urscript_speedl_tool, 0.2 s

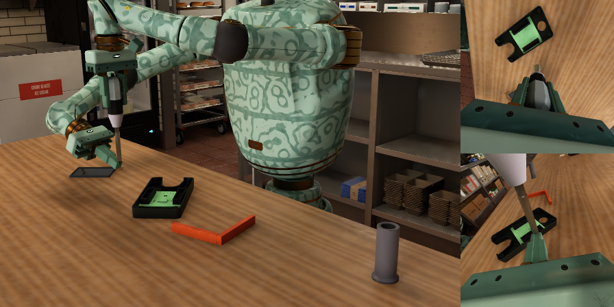R -289 409 1328, 73 44 -52, -58 0 -82, 0. L -278 253 1320, 0 100 0, -76 0 -65, 33. Base. Camera 1266, -1 28 96, 100 2 0

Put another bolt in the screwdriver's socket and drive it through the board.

speedl(in_tool([0.000, 0.000, 0.000, 0.00, 0.00, 0.00]), a=5) # right
rq_move(255) # right
speedl(in_tool([-0.001, 0.001, 0.001, 0.00, -0.01, 0.03]), a=5) # left
rq_move(201) # left
set_base([0.000, 0.000, 0.00])
